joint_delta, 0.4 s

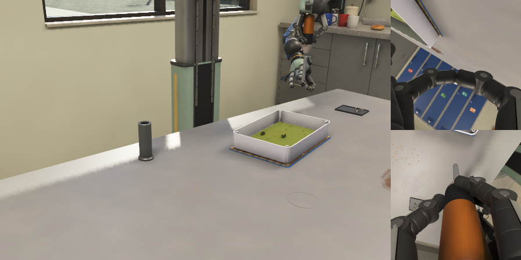R joints 104 -4 -107 99 -70 13 -17, 405 93 319, -4 0 -100, -87 -50 3, 30, tips 0 -21 144, 23 8 147, 0 27 146, -23 8 147. L joints 28 62 -115 115 50 -18 -12, 354 193 106, 72 -41 -56, 12 87 -48, 0, tips 0 9 129, 23 -78 145, 0 -6 131, -23 -86 142. Torso joints 886. Base. Camera 1288 -1117 514, -73 58 -35, 62 78 1

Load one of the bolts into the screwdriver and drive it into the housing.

R502500501500499502500486t500527487i500489496m500481493r500491496 L435362508368675624282500t500487491i500500500m500519487r500497498 B500500500
